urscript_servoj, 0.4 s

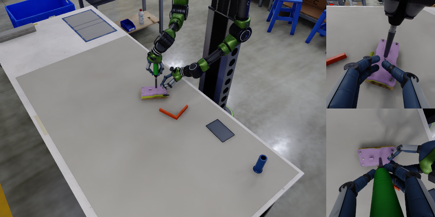R joints -37 9 86 -36 -81 -111, 490 12 943, -2 2 -100, -86 52 2, 15, tips 0 -17 145, 12 15 146, -12 17 146. L joints -12 -14 76 81 -47 8, 455 43 845, 78 -28 -56, -34 -94 0, 4, tips 0 11 145, 12 -10 146, -12 -10 146. Torso joints 795. Base. Camera 1246 1074 1995, -42 -55 -73, -79 61 0
servoj([-0.6439, 0.1631, 1.5030, -0.6259, -1.4113, -1.9340]) # right
rq_move(224) # right
set_thumb([0.000, -0.017, 0.145]) # right
set_index([0.012, 0.015, 0.146]) # right
set_middle([-0.012, 0.017, 0.146]) # right
servoj([-0.2123, -0.2478, 1.3266, 1.4150, -0.8145, 0.1310]) # left
rq_move(248) # left
set_thumb([0.000, 0.011, 0.145]) # left
set_index([0.012, -0.010, 0.146]) # left
set_middle([-0.012, -0.010, 0.146]) # left
set_torso([0.795])
set_base([0.000, 0.000, 0.0000])

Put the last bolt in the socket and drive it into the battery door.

servoj([-0.6465, 0.1660, 1.4996, -0.6272, -1.4118, -1.9312]) # right
rq_move(253) # right
set_thumb([0.000, 0.005, 0.135]) # right
set_index([0.012, 0.001, 0.141]) # right
set_middle([-0.012, -0.006, 0.135]) # right
servoj([-0.2116, -0.2471, 1.3261, 1.4144, -0.8158, 0.1318]) # left
set_base([0.000, 0.000, -0.0001])
